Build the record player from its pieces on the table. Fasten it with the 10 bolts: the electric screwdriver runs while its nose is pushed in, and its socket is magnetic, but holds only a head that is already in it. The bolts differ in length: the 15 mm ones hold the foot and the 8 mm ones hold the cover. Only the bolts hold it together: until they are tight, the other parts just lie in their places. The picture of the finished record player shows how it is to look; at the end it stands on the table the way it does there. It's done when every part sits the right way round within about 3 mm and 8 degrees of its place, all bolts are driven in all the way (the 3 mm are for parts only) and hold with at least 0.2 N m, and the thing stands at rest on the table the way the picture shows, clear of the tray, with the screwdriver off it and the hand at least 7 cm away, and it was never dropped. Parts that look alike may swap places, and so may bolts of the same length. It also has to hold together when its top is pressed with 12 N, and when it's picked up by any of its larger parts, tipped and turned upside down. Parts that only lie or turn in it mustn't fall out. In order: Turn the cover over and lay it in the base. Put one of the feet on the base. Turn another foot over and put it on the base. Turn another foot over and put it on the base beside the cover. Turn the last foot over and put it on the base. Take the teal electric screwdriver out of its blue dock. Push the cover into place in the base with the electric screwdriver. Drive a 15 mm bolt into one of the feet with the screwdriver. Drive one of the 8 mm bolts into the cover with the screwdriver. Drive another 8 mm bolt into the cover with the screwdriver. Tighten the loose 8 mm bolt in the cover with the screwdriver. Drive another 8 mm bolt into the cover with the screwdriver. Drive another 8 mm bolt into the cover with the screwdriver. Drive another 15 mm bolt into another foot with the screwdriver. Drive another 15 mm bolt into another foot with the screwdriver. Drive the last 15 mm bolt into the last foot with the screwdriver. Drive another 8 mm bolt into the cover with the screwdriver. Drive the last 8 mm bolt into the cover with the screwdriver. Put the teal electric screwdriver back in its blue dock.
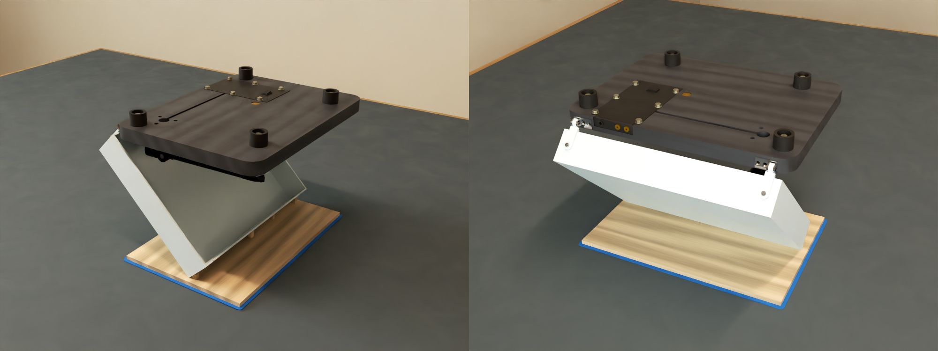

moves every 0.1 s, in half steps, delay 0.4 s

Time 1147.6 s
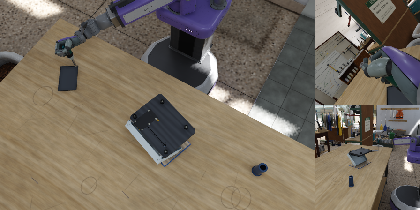C567 R379778429491503400401494509000t535564602i518532574m506529574r492526568l481527569e434776486

R500506500
R498502500500500500500
R498500499500498500500
R496498493
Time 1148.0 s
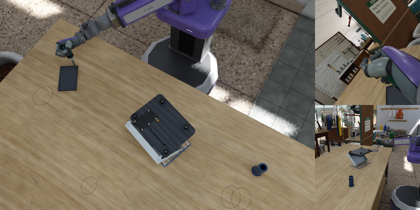C567 R379780429491503400401493509000t535564602i518532574m506529574r492526568l481527569e434778485

R495500487502494500500
R496500483502492500500
R497500486500488500500
R500498494500486500500
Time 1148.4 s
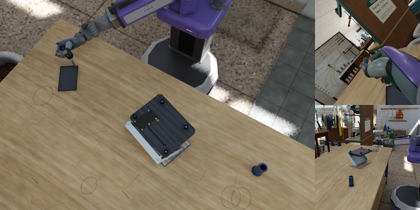C567 R379781429492502400401493508000t535564602i518532574m506529574r492526568l481527569e434779485

R505498503500488500500r500499496
R510500506500490500500
R510500508
R508498508
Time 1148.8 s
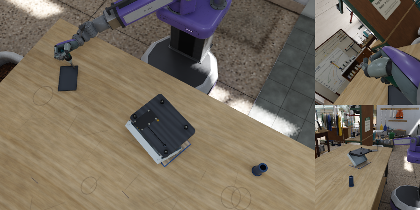C567 R378781426498503400400493502000t535564602i518532574m506529574r492526568l481527569e430779484

R507498511
R509498510
R509498510r500500497
R508496506
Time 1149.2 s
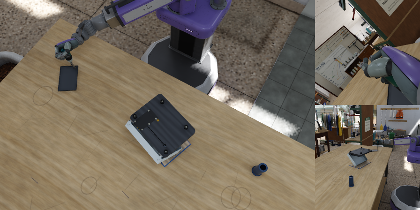C567 R380781427503503400400493496000t535564602i518532574m506529574r492526568l481528569e429779486

R505496505
hold
R500492502
R500490498r500501497
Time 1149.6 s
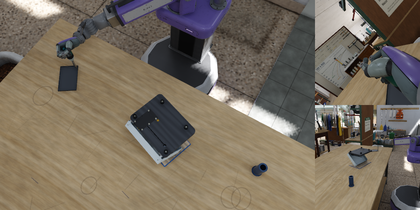C567 R382781429503503400400493497000t535564602i518532574m506529574r492526568l481527569e430779488

R499490496
R496494493504502499500
R492496484510506498500
R487502472519512495500
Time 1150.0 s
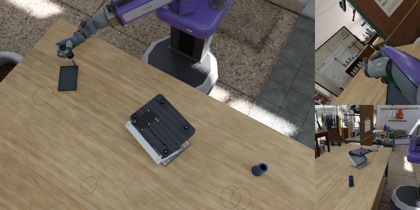C567 R382780429503502400400493496000t535564602i518532574m506529574r492526568l481527569e431778488

R480508464527518493500
R475516459531522494500r499500496
R473520459533522493500
R472522464533522492500
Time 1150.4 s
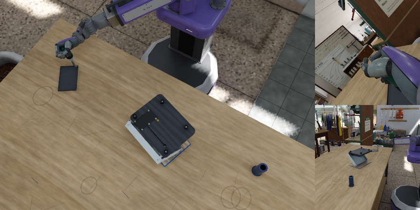C567 R380779427501506400400495499000t535564602i518532574m506529574r492526568l481527569e431777486

R474522470531522492500
R475522473529520493500
R475522475528520495500
R473526476530520494500
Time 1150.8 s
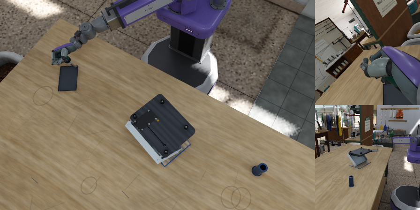C567 R375784419488527404401499512000t535564602i518532574m506529574r491526568l481527569e431771476

R474530478531520492500
R470532481533522492500
R467534484533524492500
R465536484535526491500r500500497
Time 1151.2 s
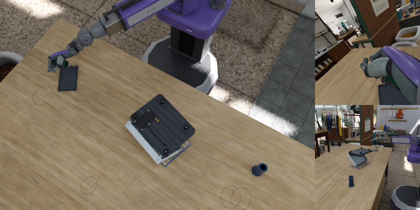C567 R369790413478544413403500525000t535564602i518532574m506529574r491526568l481527569e430768465

R466538488535526491500
R469540491535524491500
R468544496537524491500
R469544500537524491500
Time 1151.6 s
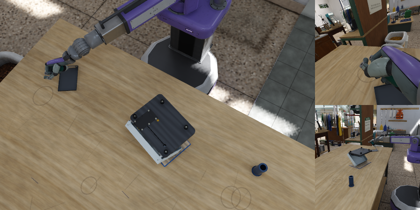C567 R363797409469562428408498538000t535564602i518532574m506529574r491526568l481527569e426767453

R468544504535524491500
R471544507534524489500
R472542511534524489500
R474538513532522490500
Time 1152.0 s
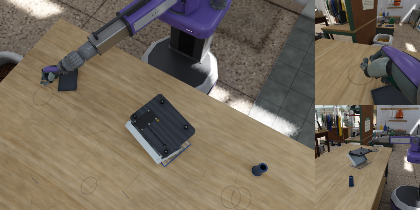C567 R356807408463578450415493552000t535564602i518532574m506529574r492526568l481527569e420768438

R479532514527518491500l501499483
R486524512519512493500
R496512507512506497500
R499504504r500500496
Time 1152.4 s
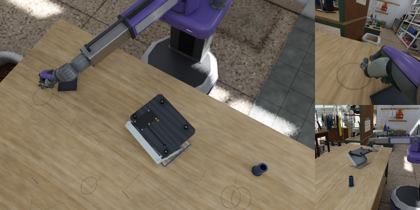C567 R349816410461589475424485563000t535564602i518532574m506529574r492526568l481527569e412773426

hold
Rl502500483
R502496501
hold
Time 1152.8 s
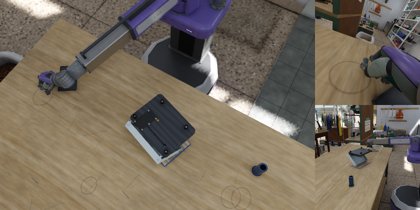C567 R347820412462592488428479566000t535564602i518532574m506529574r492526568l480527569e407777419

hold
hold
hold
Rr500500497
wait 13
Rr499499497
hold
hold
Rr500500497l502500483
hold
hold
hold
hold
hold
hold
hold
Rr500501497
hold
hold
hold
hold
hold
hold
hold
hold
hold
Rl501500484
Rr499500497
hold
hold
hold
hold
hold
hold
